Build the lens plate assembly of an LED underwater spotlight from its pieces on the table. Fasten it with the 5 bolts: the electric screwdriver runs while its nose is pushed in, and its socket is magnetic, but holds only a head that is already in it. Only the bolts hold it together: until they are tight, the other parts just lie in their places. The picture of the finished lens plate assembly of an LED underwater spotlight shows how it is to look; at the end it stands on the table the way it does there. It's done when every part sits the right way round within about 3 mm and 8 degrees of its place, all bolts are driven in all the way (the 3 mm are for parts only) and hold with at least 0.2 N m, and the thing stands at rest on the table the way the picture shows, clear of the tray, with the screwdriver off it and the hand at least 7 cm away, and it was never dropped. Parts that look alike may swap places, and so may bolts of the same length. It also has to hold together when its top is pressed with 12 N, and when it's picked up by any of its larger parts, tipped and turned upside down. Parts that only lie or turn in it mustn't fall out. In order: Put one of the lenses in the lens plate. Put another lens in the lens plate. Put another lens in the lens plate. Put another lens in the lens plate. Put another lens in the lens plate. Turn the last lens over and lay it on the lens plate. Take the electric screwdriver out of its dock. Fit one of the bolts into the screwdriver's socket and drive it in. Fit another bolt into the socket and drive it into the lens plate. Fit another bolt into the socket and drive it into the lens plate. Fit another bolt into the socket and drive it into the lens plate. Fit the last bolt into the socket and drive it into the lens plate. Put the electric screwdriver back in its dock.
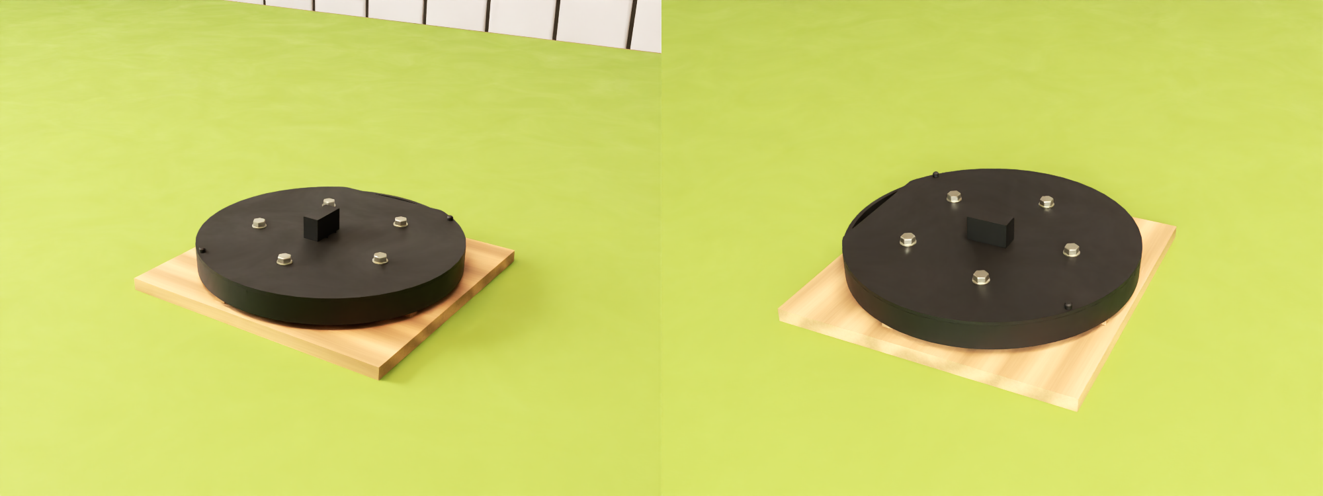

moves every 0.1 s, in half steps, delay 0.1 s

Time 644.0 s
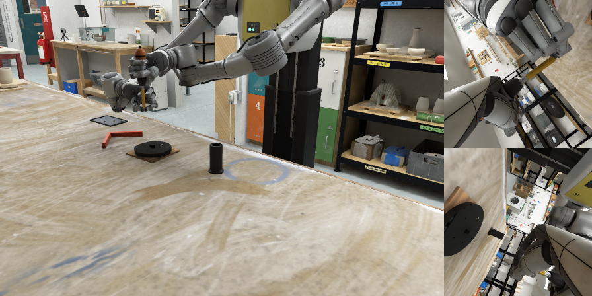C521 R435577537520520404598493519000t519545622i520556623m507549567r489547560e431553656 L434546521488507401599495488000t522436615i522459573m506460572r490463566e531529514

Rt502506497 L506498502500494500500m500491491
Rt502506497 L506498502500494500500
Rt502506497 L504498502500494500500
Rt502506497 L504498500500494500500
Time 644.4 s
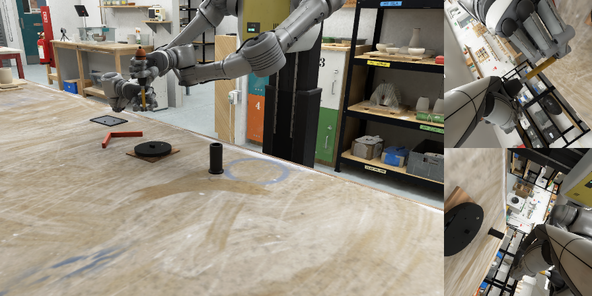C521 R435577537520520404598493519000t519545622i520556623m507549567r489547560e431553656 L434546521493507401600495492000t522436615i522459573m506460572r490463566e530530515

Rt502506497i500496499 L503498499r500491492
Rt502506497 L503498499500500500500
Rt502506497 L501496498500506500500
Rt502507497 L501496498502510501500
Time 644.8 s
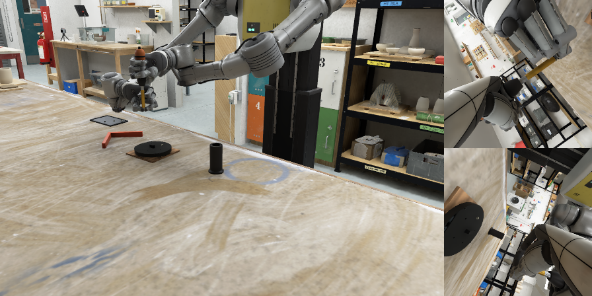C521 R435577537520520404598493519000t519545622i520556623m507549567r489547560e431553656 L434546521494507400600495494000t522436615i522459573m506460572r490463566e530530515

Rt502506498 L500496500502514501500
Rt502507497i501495497 L499498502500516500500
Rt502506498i501495498m500500501 L499498502500514500500r499491493
Rt502505498i501496498 Lm499491491
